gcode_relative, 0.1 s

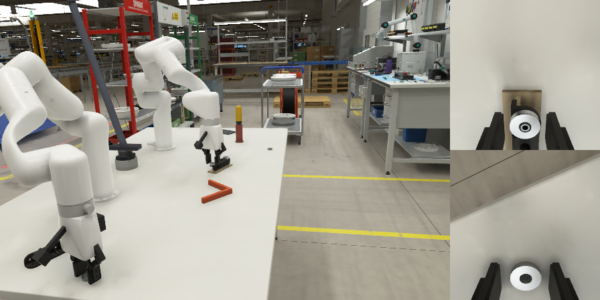R 289 -790 25, 0 0 -100, -92 39 0, 44. L 415 -24 61, 0 0 -100, -93 38 0, 38. Camera 764 -1432 507, -20 94 -27, 98 19 -4

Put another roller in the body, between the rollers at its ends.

T1 G91 G1 X0.0 Y0.0 Z0.0 A0.0 B0.0 C0.0 S15.1
